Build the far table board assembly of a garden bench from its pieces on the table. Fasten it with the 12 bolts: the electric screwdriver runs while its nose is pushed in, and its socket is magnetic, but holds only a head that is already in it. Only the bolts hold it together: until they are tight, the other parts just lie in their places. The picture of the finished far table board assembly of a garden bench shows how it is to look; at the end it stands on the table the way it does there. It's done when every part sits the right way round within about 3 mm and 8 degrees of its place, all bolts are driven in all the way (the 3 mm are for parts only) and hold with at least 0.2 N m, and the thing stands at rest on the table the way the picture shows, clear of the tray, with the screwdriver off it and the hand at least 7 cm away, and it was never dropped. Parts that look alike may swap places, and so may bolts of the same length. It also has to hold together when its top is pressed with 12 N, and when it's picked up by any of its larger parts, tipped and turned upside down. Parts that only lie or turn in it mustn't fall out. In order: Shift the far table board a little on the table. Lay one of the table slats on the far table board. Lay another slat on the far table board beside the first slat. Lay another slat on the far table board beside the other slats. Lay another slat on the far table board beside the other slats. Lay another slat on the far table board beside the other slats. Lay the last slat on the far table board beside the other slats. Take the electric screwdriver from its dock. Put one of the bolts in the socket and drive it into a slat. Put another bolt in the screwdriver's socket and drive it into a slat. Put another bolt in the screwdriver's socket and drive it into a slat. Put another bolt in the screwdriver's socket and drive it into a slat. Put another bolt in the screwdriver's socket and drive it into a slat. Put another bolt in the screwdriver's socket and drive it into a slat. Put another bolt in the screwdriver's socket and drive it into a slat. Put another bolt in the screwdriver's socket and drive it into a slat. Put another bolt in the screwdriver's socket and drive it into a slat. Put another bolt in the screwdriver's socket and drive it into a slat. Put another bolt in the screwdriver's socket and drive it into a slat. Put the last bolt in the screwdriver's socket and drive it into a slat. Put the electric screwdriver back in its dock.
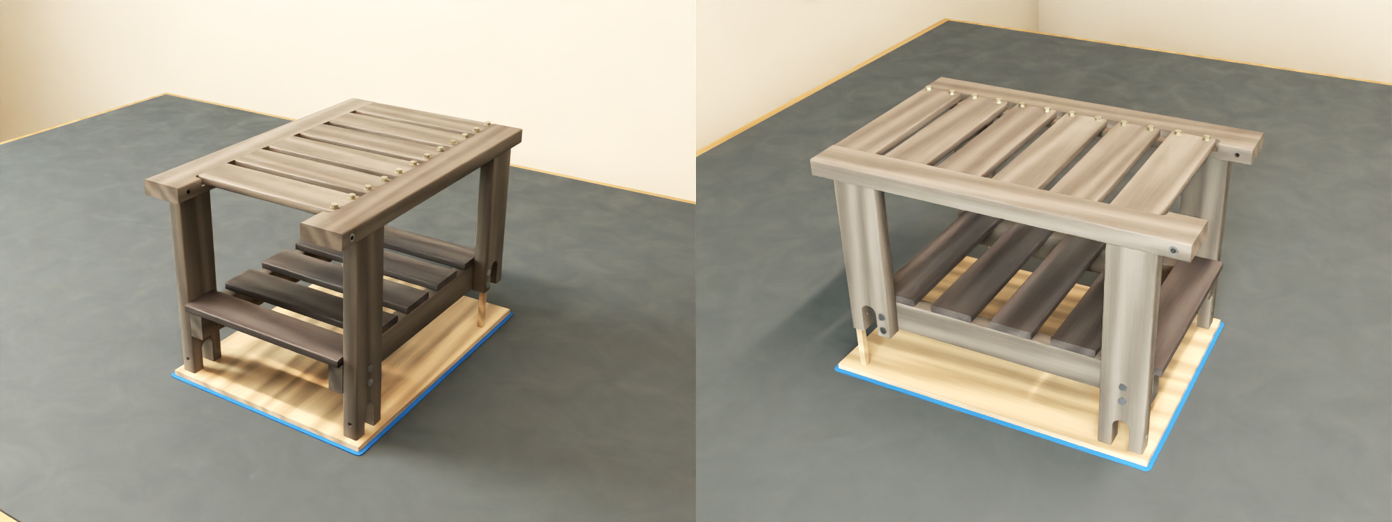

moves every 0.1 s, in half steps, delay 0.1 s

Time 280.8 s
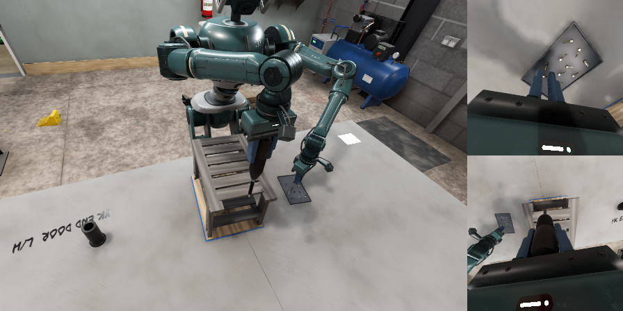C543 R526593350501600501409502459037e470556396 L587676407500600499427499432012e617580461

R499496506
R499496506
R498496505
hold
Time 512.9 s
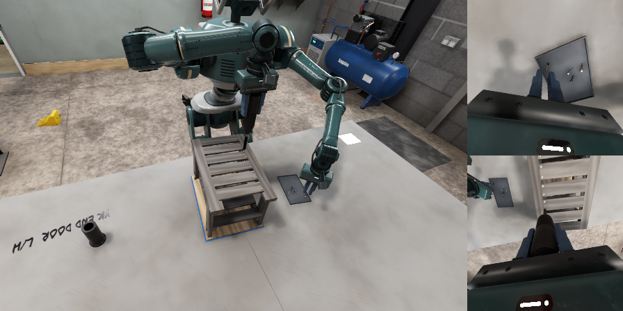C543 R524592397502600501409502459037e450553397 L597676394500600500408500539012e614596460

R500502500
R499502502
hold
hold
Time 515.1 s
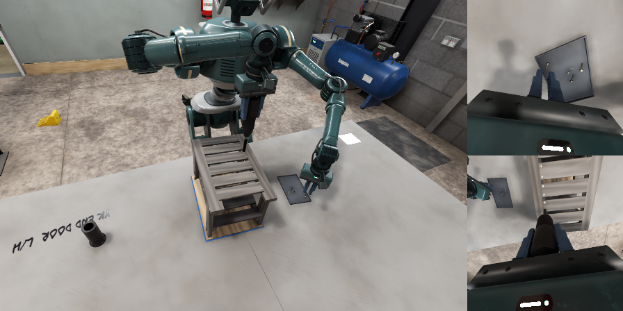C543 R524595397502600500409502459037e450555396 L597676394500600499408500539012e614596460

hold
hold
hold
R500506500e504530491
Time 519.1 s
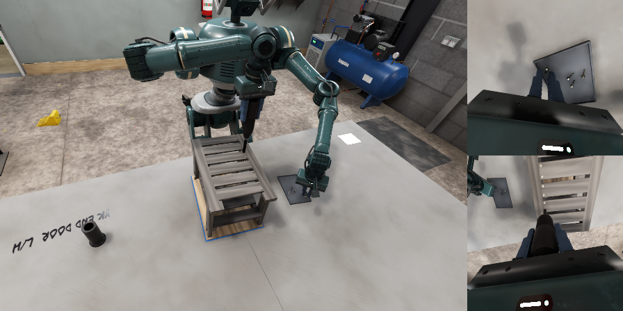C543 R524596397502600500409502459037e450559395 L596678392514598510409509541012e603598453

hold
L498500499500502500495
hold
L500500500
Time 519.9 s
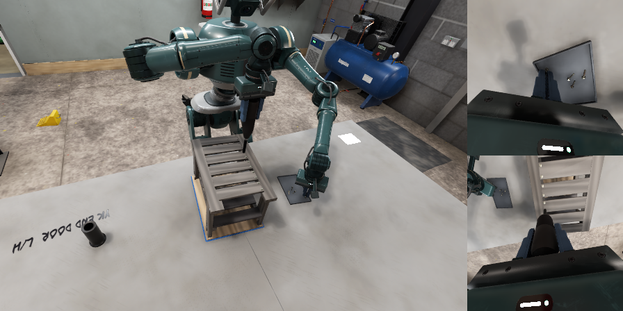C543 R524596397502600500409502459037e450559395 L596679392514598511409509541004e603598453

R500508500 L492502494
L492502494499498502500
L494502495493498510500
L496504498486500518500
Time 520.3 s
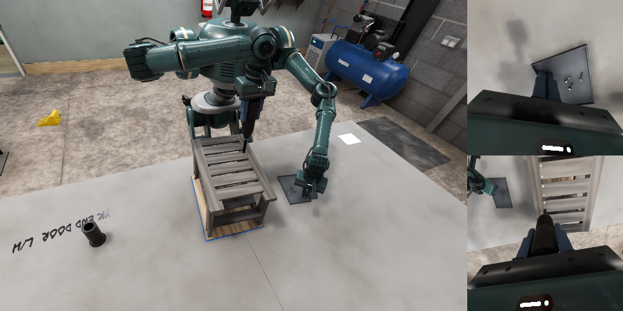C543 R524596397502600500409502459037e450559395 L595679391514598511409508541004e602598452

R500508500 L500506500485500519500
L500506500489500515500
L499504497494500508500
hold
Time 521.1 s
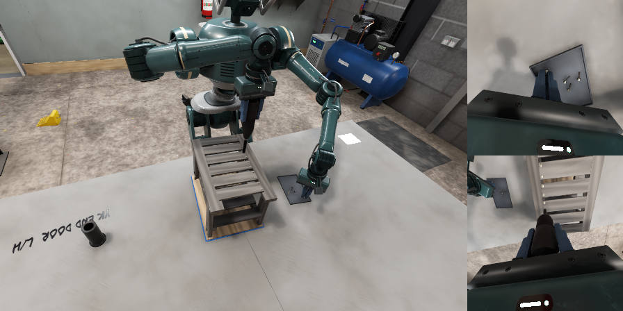C543 R524596397502600500409502459037e450559395 L594680391500600500408500540003e609599457

hold
hold
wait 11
R500506500 L500500500
R500498500 L500494500
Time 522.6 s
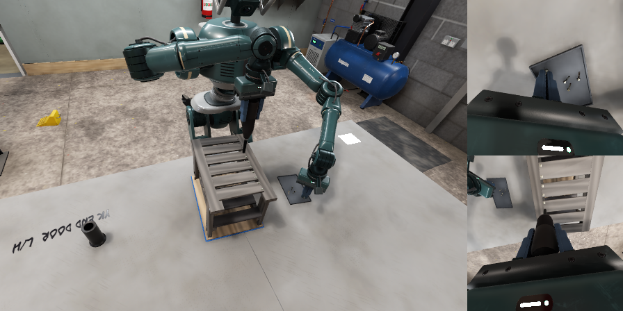C543 R524596397502600500409502459037e450559395 L594680391500600500408500540002e609599457

R500490500 L497480501
R500484500e498484504 L496460505
R499474502 L488442512497504507500
R502468505e502470510 L471428526489514524500
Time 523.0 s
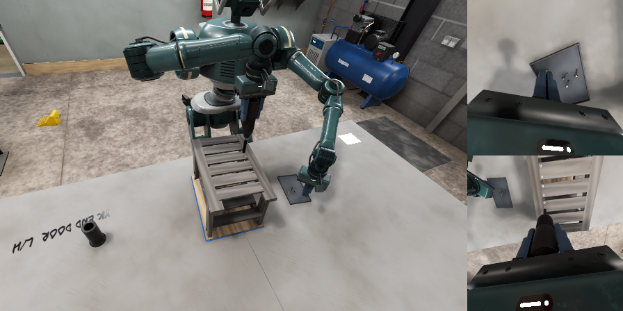C543 R524595397502600501409502459037e450558396 L594676392500600500408500540002e611596458

R515472511 L456424539480522539500
R532474525 L450422548471528550500
R548474539e547474508 L446422552463532558500e569504605
R560472551 L442422555458532560500
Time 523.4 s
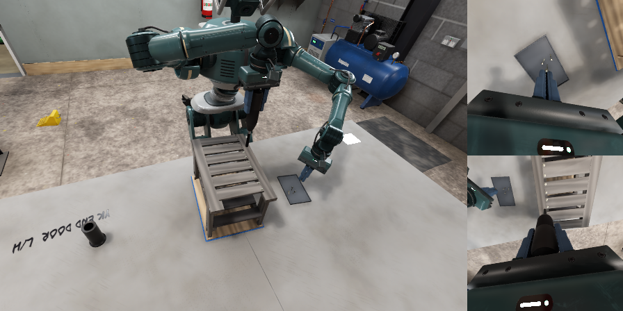C543 R527589400502600501409502459037e454552397 L586660399474596488418485554002e626592473

R568472554 L441422553455530557500
R568474554 L441420553451526555500
R559478548 L441420553448522553500
R546486540 L440422550446520552500
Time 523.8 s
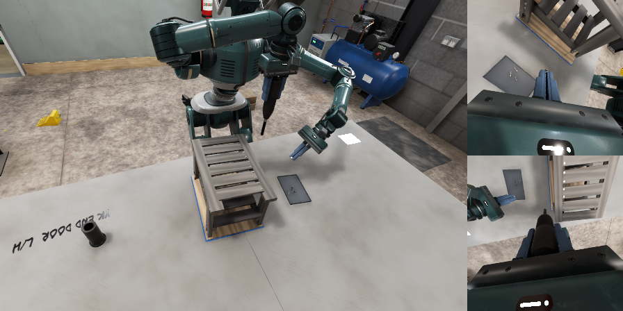C543 R541583411501600501409501459037e469547400 L574644411434568470441477578002e636597496

R530494526 L433426542444516552500
R513500510 L423438529446512548500
L423456511457506538500
R498502499e497496503 L433478492475502522500
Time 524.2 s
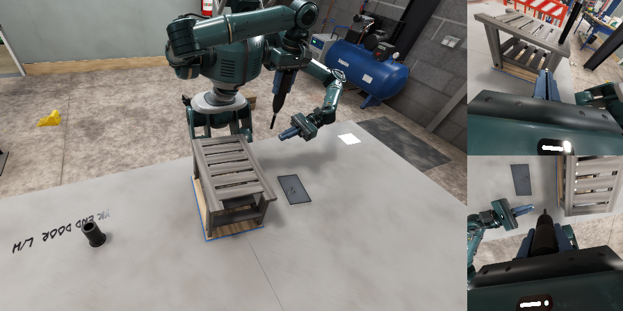C543 R548582417501600501409502459037e476545402 L559630420411525461458494591002e635608510

L452494485490500509500
L474502489
L491502496
hold
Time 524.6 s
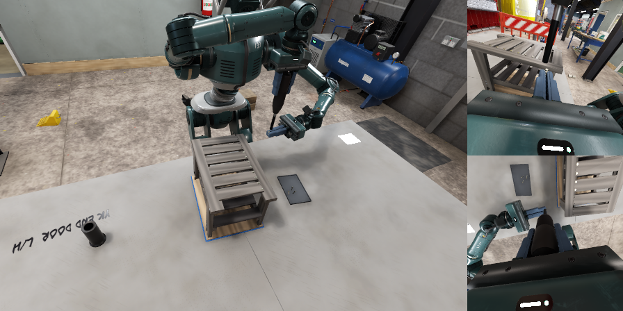C543 R548583417502600501409502459037e476545403 L548627418409511459459500591002e631616506

hold
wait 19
R497504503
R493510506
R493514506
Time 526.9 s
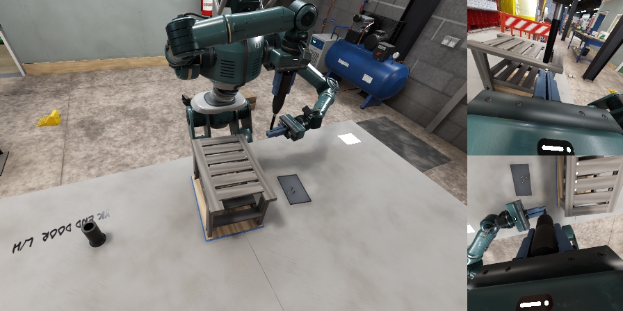C543 R548583417502600501409502459037e476545403 L548627418409511459459500591002e631616506

R494514504
R497512503 L500498500
R499508502
R500506500
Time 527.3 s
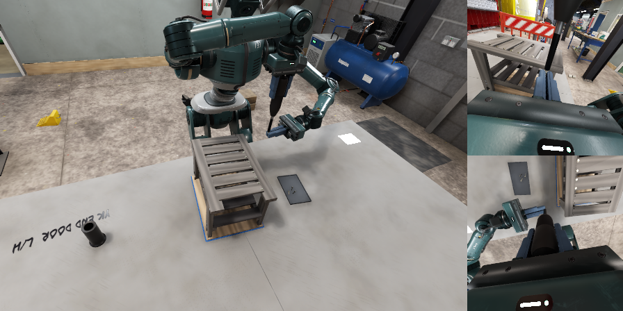C543 R547587418502600501409502459037e474546401 L548627418409511459459500591002e631616506

R500508500
R500508500
hold
R500506500
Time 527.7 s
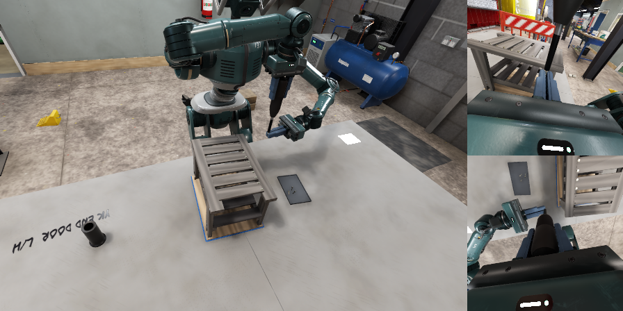C543 R547587418502600501409502459037e474547401 L548628418409512459459500591002e631616506

hold
hold
hold
R499502502
R499498502
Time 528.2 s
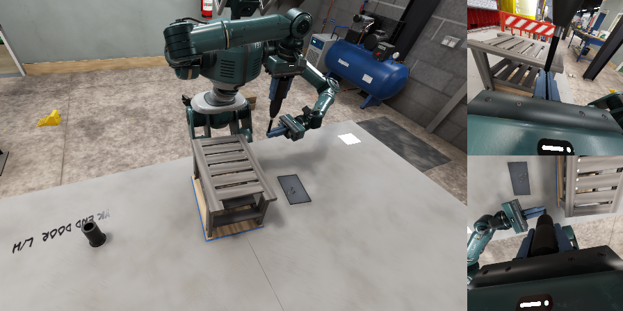C543 R547588418502600501409502459037e475547401 L548628418409512459459500591002e631616506

hold
R500500500
hold
hold
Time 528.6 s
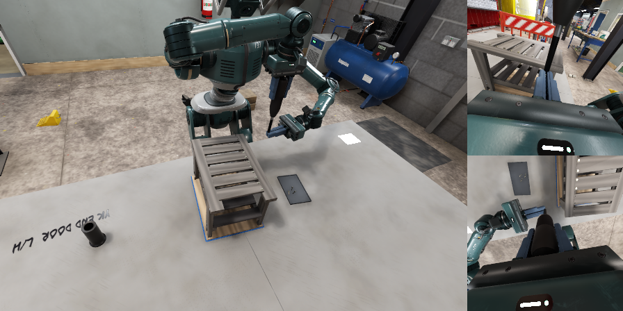C543 R547587418502600501409502459037e475547401 L548627418409512459459500591002e631616506

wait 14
R500500500
R499496502
L500500500499500502514
L499500502499500502510
L499502502
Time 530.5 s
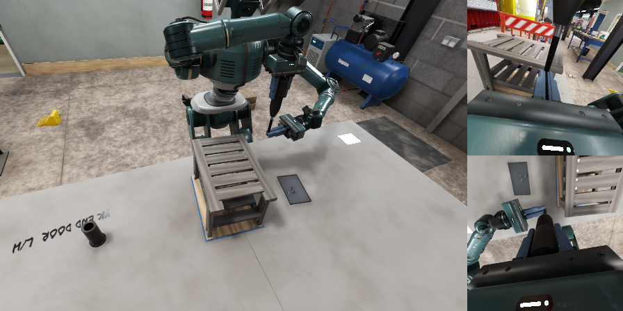C543 R547587418502600501409502459037e475547401 L548627418409511459459500591007e631616506

hold
hold
hold
R498492499
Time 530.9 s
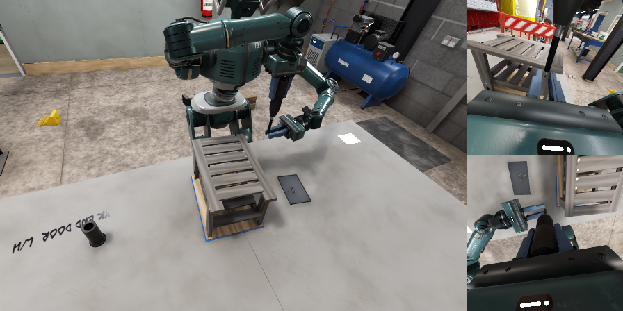C543 R547587418501600501409502459037e475547401 L548627418409511459459500591012e631617506

R498488499
R500482500 L505498502
R499478502 L516498507
R496478500 L534502513507500499500
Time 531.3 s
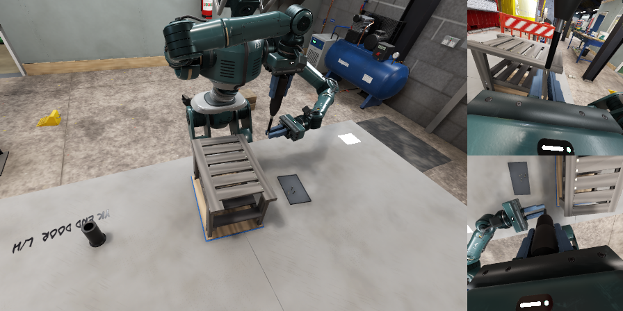C543 R547585418502600501409502459037e475546402 L548627418409511459459500591012e631617507

R491480496 L552508512520498500500
R480490487 L554520502539494500500e519458511
R461502474 L541530492565488501500
R445512462 L529536484581482501500
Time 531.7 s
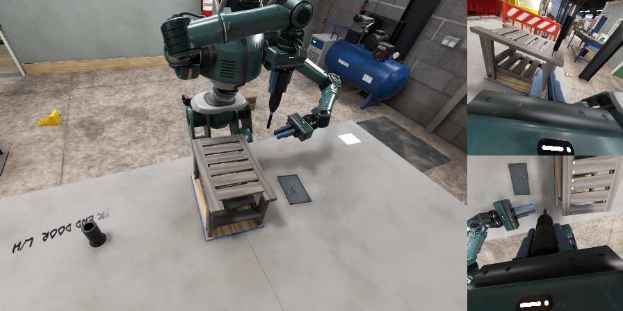C543 R544582417502600501409502459037e472545402 L558629420410517460457485589012e634611511

R432514456 L523536482584476503500
R430514456e426518489 L522536479583470500500
R435514455 L521536479581466499500
R446514463 L521538477580460498500
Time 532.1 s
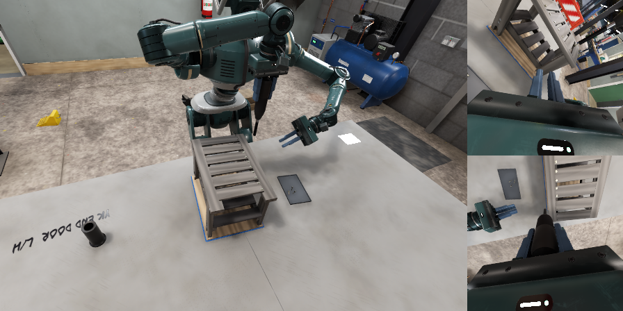C543 R531585408502600501409502459037e458549398 L563636417417541462444438555012e637600504

R465518476 L519538478576456497500
R483516488 L520536480574452496500
R495508498 L519536482572448495500e491446448
R500502500 L520536480569442493500
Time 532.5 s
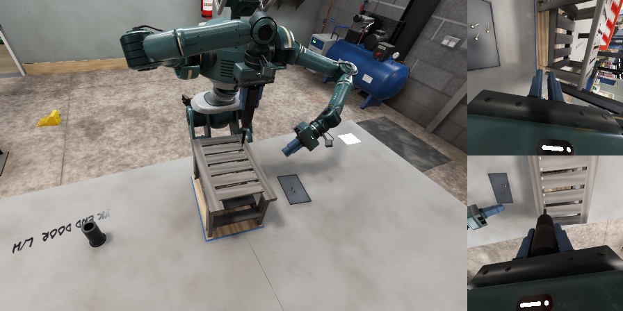C543 R522589402502600501409502459037e449553397 L567643412429563467435424493012e636591494

R502502501 L518534480563438491500
L518534480561436490500
L519534478558434489500
L517534477552430486500
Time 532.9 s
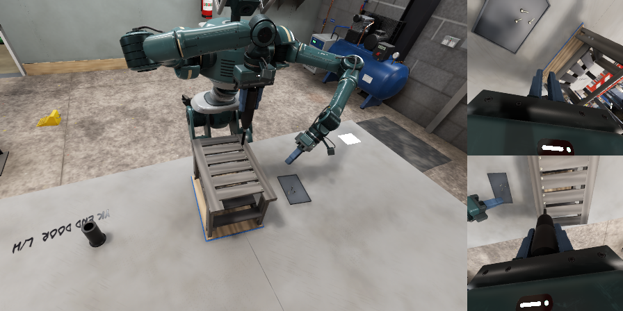C543 R522590402502600501409502459037e449553397 L570650407447581475450446432012e632580481

L517534477549426484500
L521532479543424482500
L521532479539424480500
L520532480534422478500e448490446
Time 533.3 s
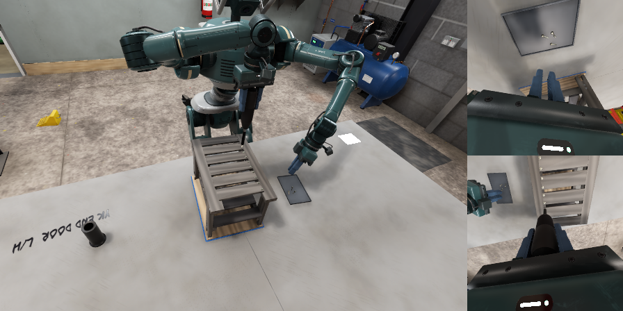C543 R522590402502600501409502459037e449553397 L574657401469594484494481402012e623572468

L520530480530420476500e451508452
L521534479524422476500
L520544474518428475500
L517550477511448481500
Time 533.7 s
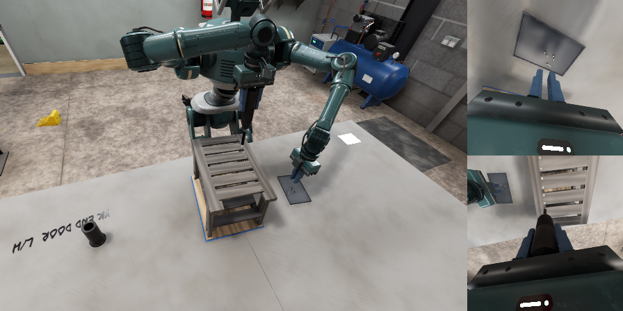C543 R522590402502600501409502459037e449553397 L578665395492600495549499413012e611572456

L509550484504478491500
L504540491
L500520496
L501506498
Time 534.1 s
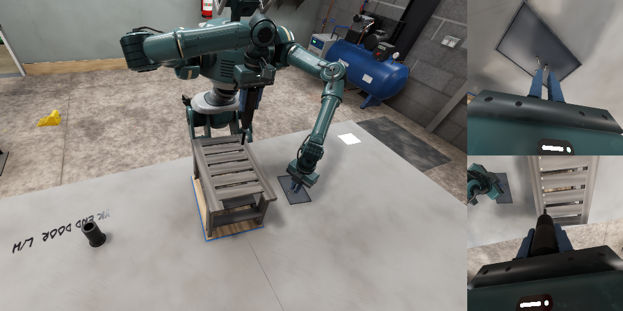C543 R522590402502600501409502459037e449554397 L581675390502600500568498427012e603579450

L500502500
L500502500
hold
hold
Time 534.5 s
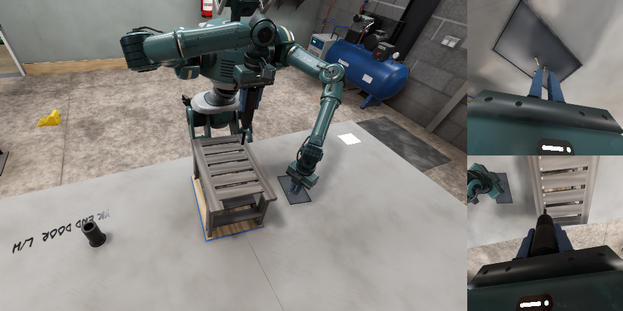C543 R522590402502600501409502459037e449554397 L581676390502600499568498426012e603580450

hold
hold
hold
hold
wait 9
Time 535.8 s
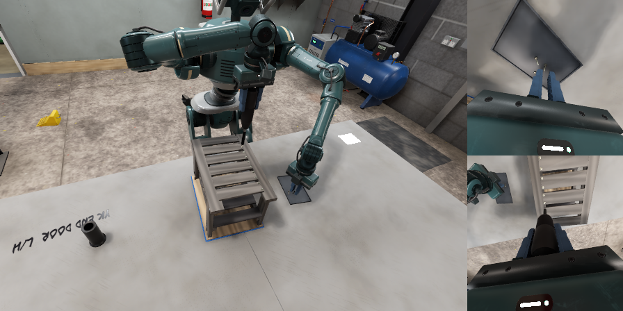C543 R522590402502600501409502459037e449554397 L581676390502600499568498426012e603580450

hold
hold
hold
hold
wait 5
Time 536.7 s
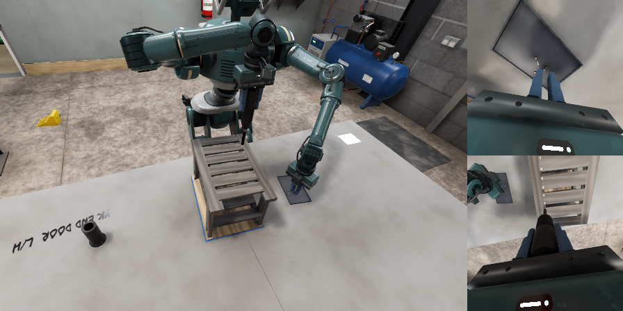C543 R522590402502600501409502459037e449554397 L581676390502600499568498426012e603580450

hold
hold
hold
hold
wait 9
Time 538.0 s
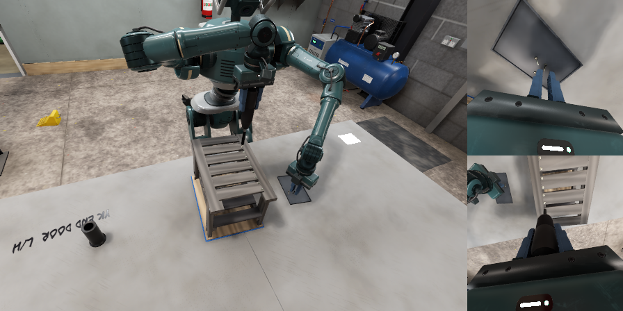C543 R522590402502600501409502459037e449554397 L581676390502600499568498426012e603580450

hold
hold
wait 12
R499498502
R498502504
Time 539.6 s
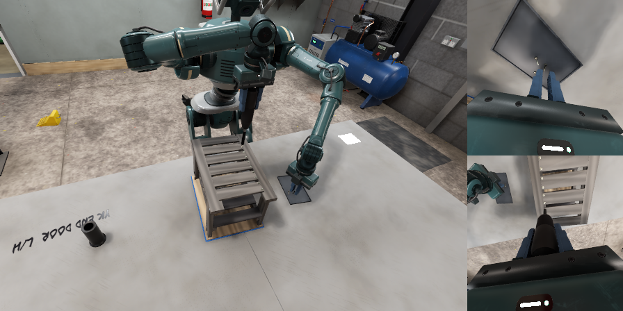C543 R522590402502600501409502459037e449554397 L581676390502600499568498426012e603580450

R497504507
R498504505
R499502502
R500502500
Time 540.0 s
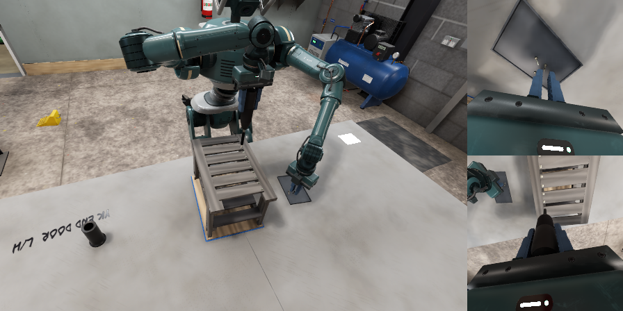C543 R522592403502600501409502459037e448554397 L581676390502600499568498426012e603580450

R500502500
R499502502
R500502500
R501500498
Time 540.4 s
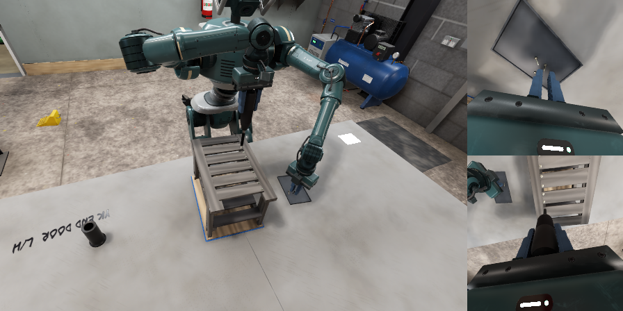C543 R522593403502600501409502459037e448555397 L581676390502600499568498426012e603580450

R502498496
hold
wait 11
R500500500
R500504500
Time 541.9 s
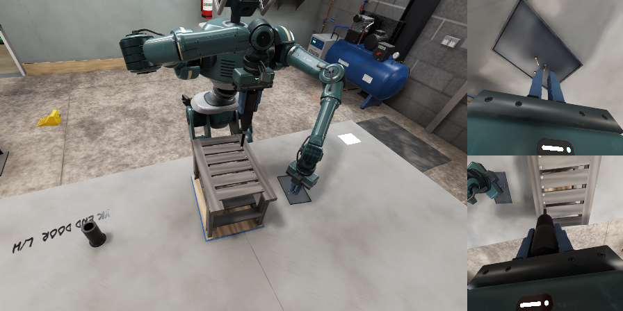C543 R522593402502600501409502459037e449555397 L581676390502600499568498426012e603580450

R500506500
R500508500
R500510500
hold
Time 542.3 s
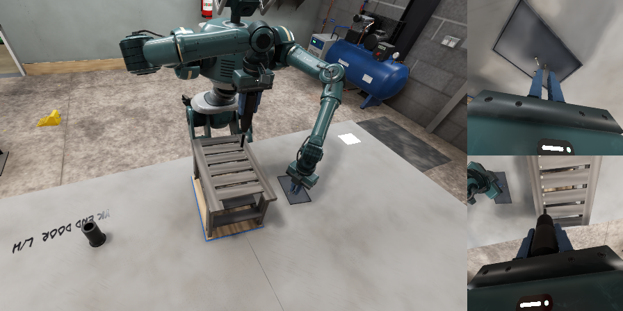C543 R522594402502600501409502459037e448555397 L581676390502600499568498426012e603580450

hold
hold
hold
hold
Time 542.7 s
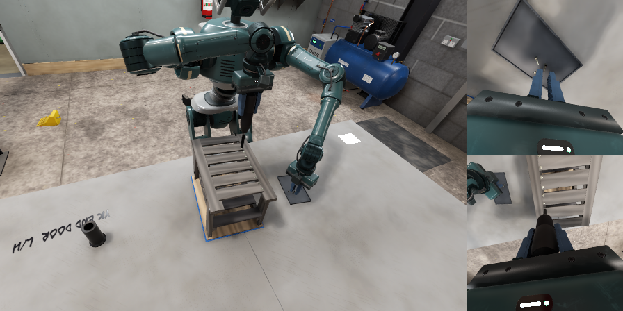C543 R522594402502600500409502459037e448556396 L581676390502600499568498426012e603580450

hold
Re504526491
R500508500
hold
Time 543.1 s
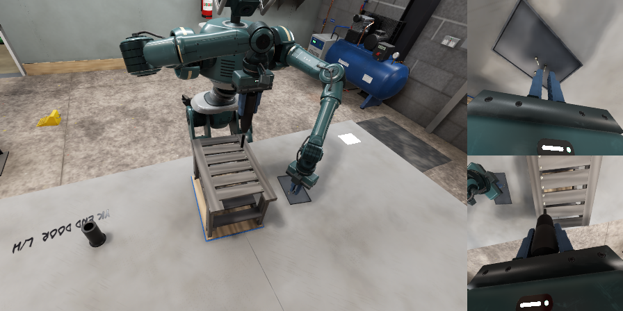C543 R522594402502600500409502459037e449557396 L581676390502600499568498426012e603580450

hold
hold
R500508500
hold
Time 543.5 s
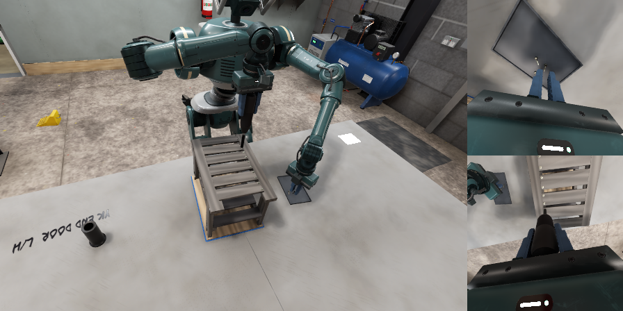C543 R522595402502600500409502459037e449559395 L581676390502600499568498426012e603580450

hold
hold
hold
hold
